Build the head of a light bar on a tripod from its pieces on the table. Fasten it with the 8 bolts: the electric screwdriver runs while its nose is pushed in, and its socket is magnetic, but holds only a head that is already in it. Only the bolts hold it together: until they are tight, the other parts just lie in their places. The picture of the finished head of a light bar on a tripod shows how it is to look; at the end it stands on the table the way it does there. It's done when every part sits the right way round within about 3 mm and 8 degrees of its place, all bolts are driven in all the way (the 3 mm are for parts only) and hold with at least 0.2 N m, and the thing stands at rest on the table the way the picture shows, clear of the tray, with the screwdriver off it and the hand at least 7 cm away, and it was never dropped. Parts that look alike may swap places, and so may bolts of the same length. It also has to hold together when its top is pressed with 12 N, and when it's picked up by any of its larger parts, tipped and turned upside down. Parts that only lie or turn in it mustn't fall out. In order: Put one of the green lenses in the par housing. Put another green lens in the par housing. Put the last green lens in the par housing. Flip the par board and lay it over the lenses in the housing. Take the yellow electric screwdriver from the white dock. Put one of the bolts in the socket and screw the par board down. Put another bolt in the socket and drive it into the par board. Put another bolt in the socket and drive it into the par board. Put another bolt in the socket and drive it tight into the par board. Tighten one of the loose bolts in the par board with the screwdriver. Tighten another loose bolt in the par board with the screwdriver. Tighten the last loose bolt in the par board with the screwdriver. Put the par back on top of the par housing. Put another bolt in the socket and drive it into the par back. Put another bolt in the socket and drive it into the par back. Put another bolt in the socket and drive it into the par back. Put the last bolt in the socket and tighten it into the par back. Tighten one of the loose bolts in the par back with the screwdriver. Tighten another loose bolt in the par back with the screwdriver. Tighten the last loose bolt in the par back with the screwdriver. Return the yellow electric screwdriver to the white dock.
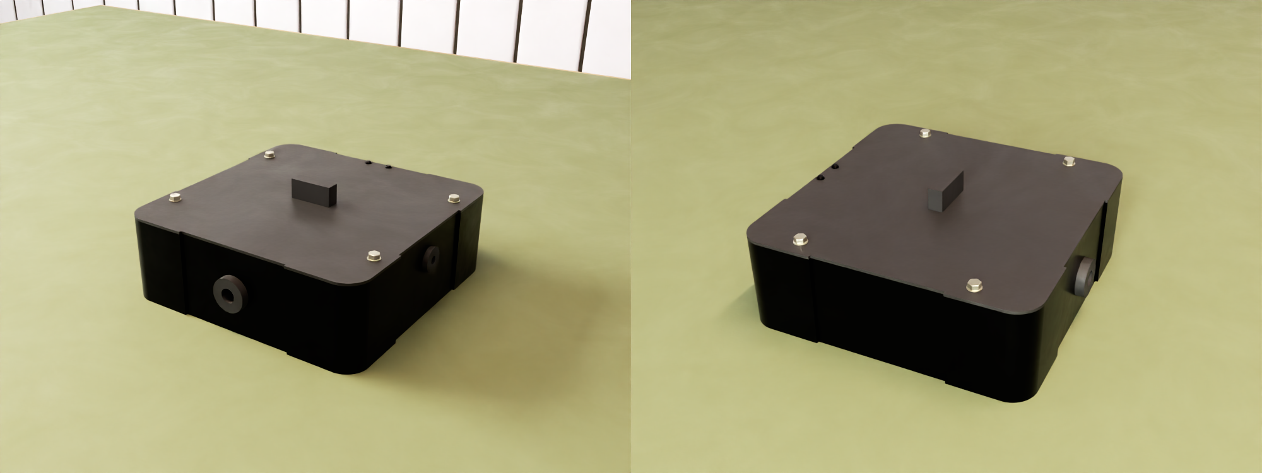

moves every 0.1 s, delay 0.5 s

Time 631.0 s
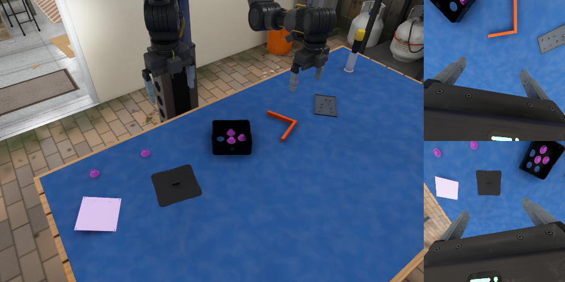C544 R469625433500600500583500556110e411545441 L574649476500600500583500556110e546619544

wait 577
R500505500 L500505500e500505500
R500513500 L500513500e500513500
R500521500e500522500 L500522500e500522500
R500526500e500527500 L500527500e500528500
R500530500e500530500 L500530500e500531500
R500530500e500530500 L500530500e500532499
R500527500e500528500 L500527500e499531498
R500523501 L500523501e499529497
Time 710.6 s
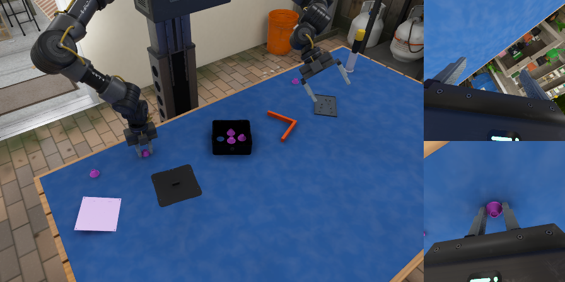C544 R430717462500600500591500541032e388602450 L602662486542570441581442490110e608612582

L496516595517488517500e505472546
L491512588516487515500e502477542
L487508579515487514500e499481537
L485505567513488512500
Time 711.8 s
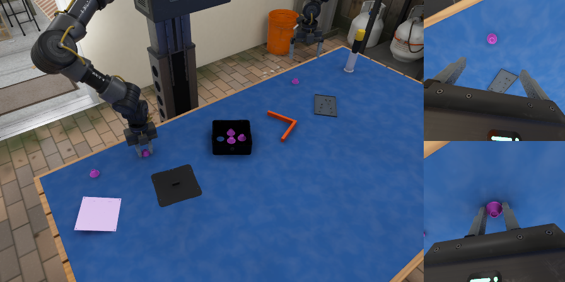C544 R430717462500600500591500541032e388602450 L599680579502600498600498506110e616584632

hold
L500500500
R500498500
R500492500
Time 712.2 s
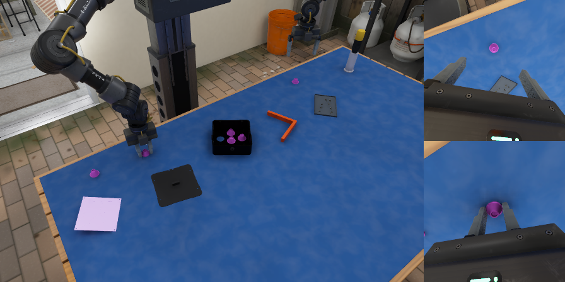C544 R430717462500600500591500541032e388602450 L598679581500600500600500507110e616584632

R500487500
R499485500
R499487500
R500492501
hold
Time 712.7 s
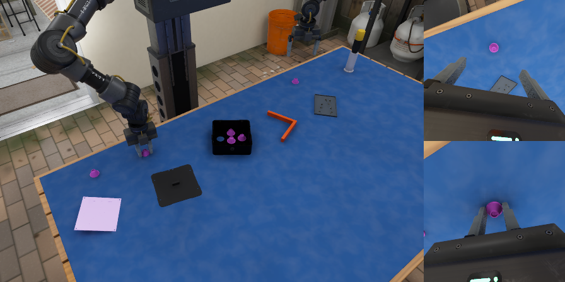C544 R430716462500600500591500541032e387601450 L598679581500600500600500507110e616584632

R500500500
hold
hold
R500499500
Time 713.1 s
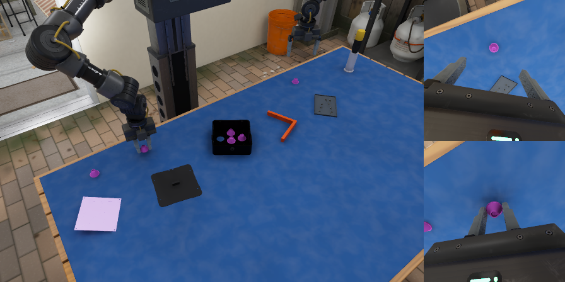C544 R430711462500600499591500541032e385598450 L598679581500600500600500507110e616584632

R503496500 L500503500
R506492500500501500500 L500508500
R512486500 L500514500500499501500
R518481501 L500519501e501505494
R526478502501501500500e523489490 L501521501
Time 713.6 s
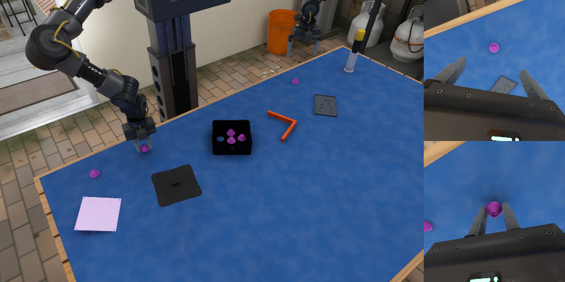C544 R430710462500600500591500541032e385598450 L598679581500600500600500507110e616584632

R533478503501502501500 L501519500
R541481503500502501500 L500515500
R544487504500502500500 L500512500
R546493504500503500500 L501506500
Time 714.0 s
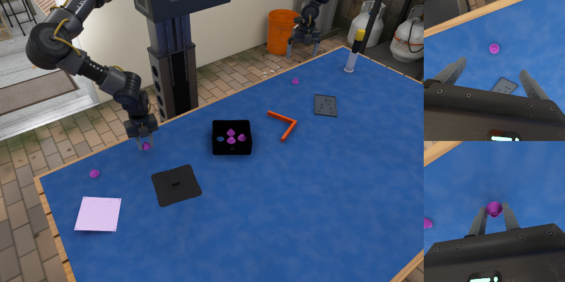C544 R436704462501600499592500540032e388596448 L598686581499600500600501508110e616586631

R548498504500503500500e542513500 L500502500500500500500
R550500504500503500500e532535508 Le499502500
R548501504e525549514
R547502505500503500500e528550517
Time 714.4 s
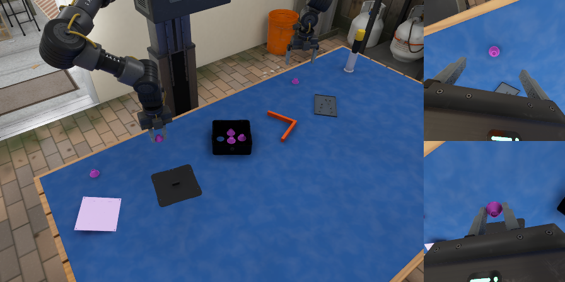C544 R450697463500600500593500537032e403593444 L598691581499600500600501508110e617588629

R548500504499503500500e535538518
R549501504499503500500
R549502503499503500500
R549502504
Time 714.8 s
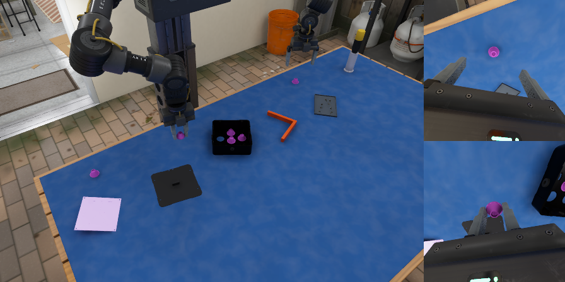C544 R470697465500600501594500534032e418605446 L598692581499600500600501508110e616589629

R549502504500502499500e548493509
R549504504500503499500e550486510
R547506503
R540507503499502499500
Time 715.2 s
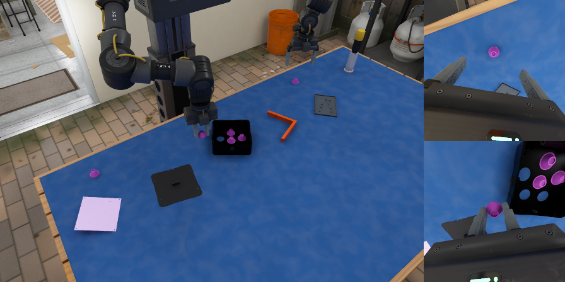C544 R490698466499600500596500530032e435615452 L598692581499600500600501508110e616588629

R531507503
R521506502500501500500
R513504501500501500500 L499499500
R506502500
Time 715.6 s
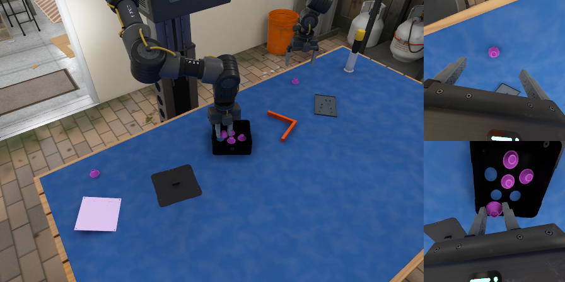C544 R511699468500600500596500526032e455612457 L598692581499600500600501508110e616589629

hold
hold
hold
hold
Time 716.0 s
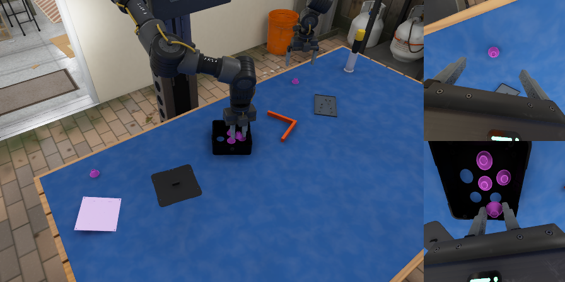C544 R521702469500600500597500524032e465612463 L598692581499600500600501508110e616589629

hold
hold
hold
hold
R500500500
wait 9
R500504499498500499500
R499511498495500499500
R499519498491500498500e499508504
R500524498488500497500
R500523499489500497500
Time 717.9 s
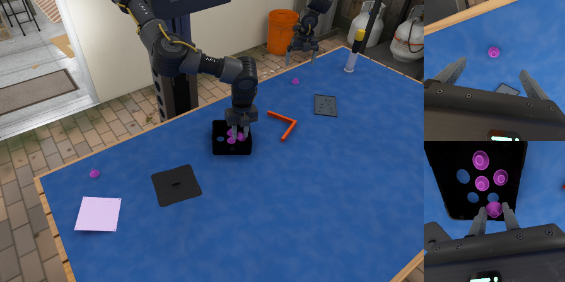C544 R521702468500600500597500524032e465613463 L598692581499600500600501508110e616589629

R500518500493500498500e495518508
R500512499
R499509499e495512505
R499505500
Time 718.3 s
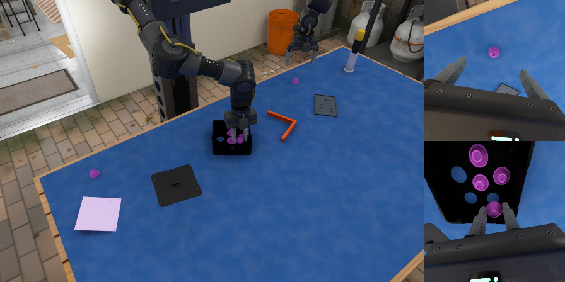C544 R521709468502599488597500524032e465616465 L598692581499600500600501508110e616588629

R498503502e495508502
hold
R498500503
R499500502503500501500
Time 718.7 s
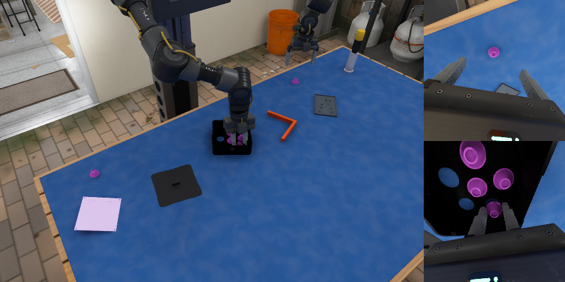C544 R521715467504598482597500524032e464622468 L598692581499600500600501508110e616589629

R500501502506500501500
R500501500509500502500
R500501500510500502500
R500501500509500502500
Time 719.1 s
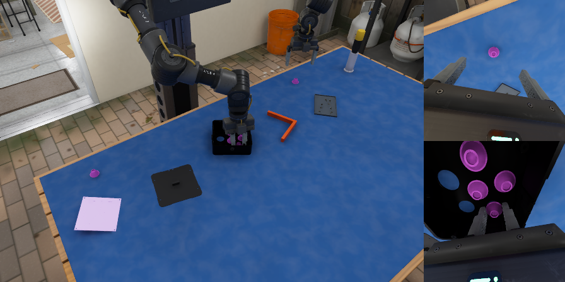C544 R521716468504598482597500524032e462624468 L598692581499600500600501508110e616589629

R500501500507500502500
R499500500504500501500
hold
R500500501
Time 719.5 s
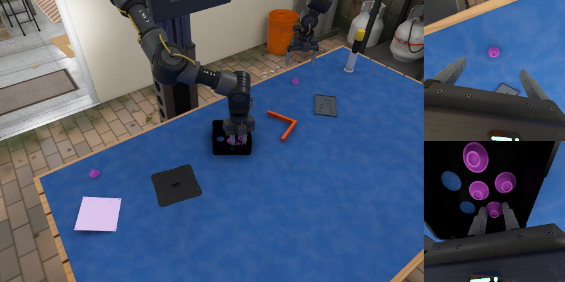C544 R521716469501600495597500524032e463623469 L598692581499600500600501508110e616589629

hold
hold
R500500500500500500514
R500500500500500500506
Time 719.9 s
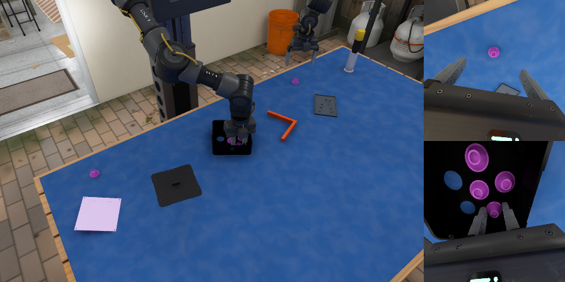C544 R520716469500600500597500524032e465622469 L598692581499600500600501508110e616589629

hold
hold
hold
hold
hold
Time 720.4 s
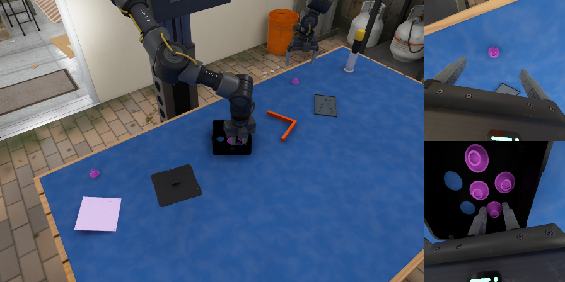C544 R520716469500600500597500524042e465622469 L598692581499600500600501508110e616589629

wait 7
R500500500500500500462
hold
hold
hold
hold
hold
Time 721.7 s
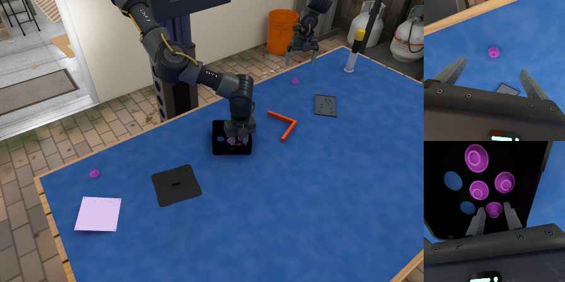C544 R520716469500600500597500524038e465622469 L598692581499600500600501508110e616589629

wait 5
R500500499
hold
R500500498500500500514
R500500499500500500506
hold
R500500499
hold
hold
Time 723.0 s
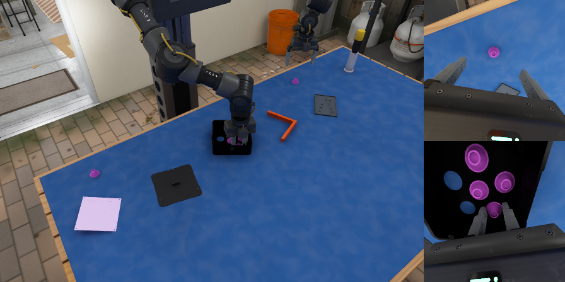C544 R521716469500600500597500524032e465622469 L598692581499600500600501508110e616589629

hold
hold
hold
hold
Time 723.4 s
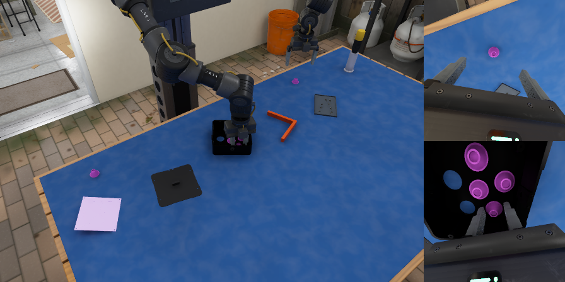C544 R521716468500600500597500524038e465622469 L598692581499600500600501508110e616589629

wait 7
R500500500500500500497
R499500500
R498500500500500500507
hold
R499500500
R499500500
R499500500500500500503
R500500500
R502500500
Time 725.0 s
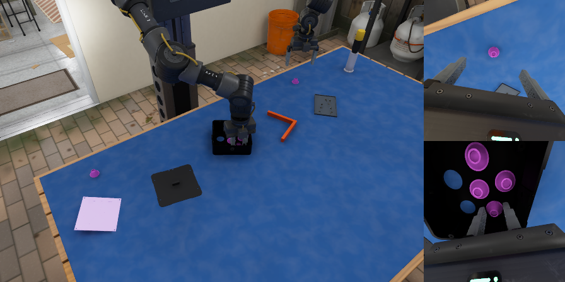C544 R520716468500600500597500524035e465622469 L598692581499600500600501508110e616589629

hold
hold
hold
hold
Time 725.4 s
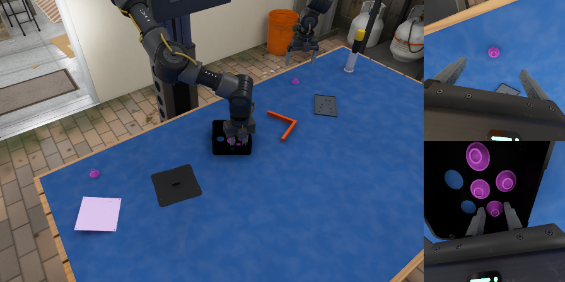C544 R520716468500600500597500524038e465622469 L598692581499600500600501508110e616589629

hold
hold
hold
hold
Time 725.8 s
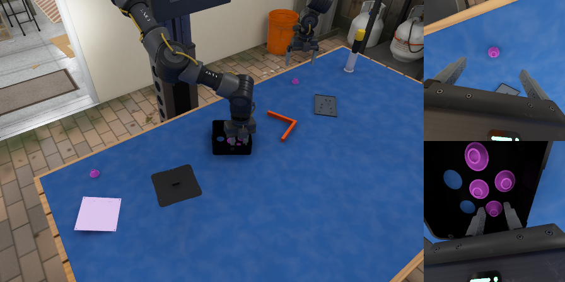C544 R521716468500600500597500524038e465622469 L598692581499600500600501508110e616589629

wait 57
R500499500
R500497500
R500492500
R499484500
R497477499500499500500
R493472498500498500500
R486470496500496500500e485484482
R477472494500494500500e479478476
R469476491500491500500e474473472
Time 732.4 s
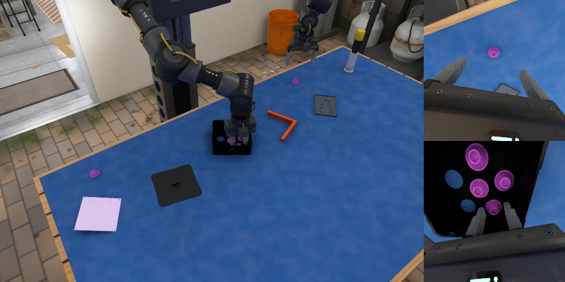C544 R520713468500600500597500524038e464621468 L598692581499600500600501508110e616589629

R459485489501489501500e467472471
R452491488501487501500
R449496489501486501500e455487479
R448498489501486500500
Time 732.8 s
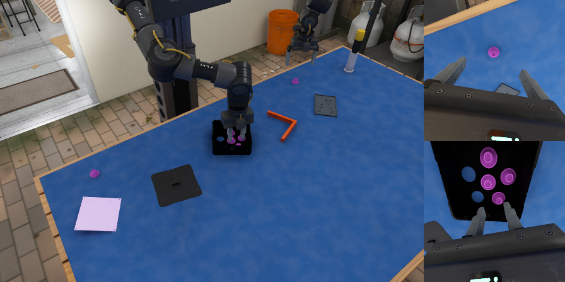C544 R515701467501600499596500529038e458615460 L598692581499600500600501508110e616588629

R449499489501486500500
R448500488500486500500
R449501489500486500500
R448501488500486501500e451490496
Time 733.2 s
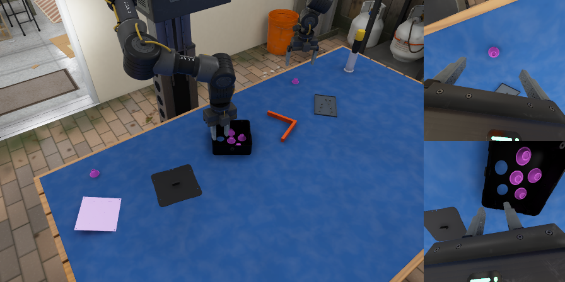C544 R494696462500600500588500548038e442606450 L598692581499600500600501508110e616589629

R447501487500486501500
R447501486500486500500
R448502487501486500500
R449501487500486500500
